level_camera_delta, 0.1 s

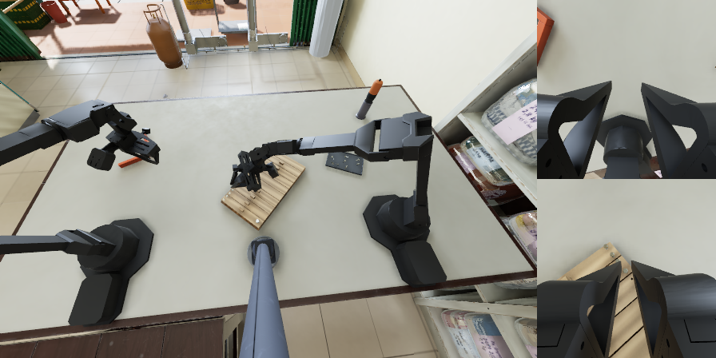R -125 596 321, -64 74 -20, -30 0 96, 11. L -385 502 360, 0 100 1, 92 1 -40, 34. Head -6 60. Camera 652, 0 87 50, 100 0 0

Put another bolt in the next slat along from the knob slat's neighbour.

R520493507504502493499 L500500500500500500499
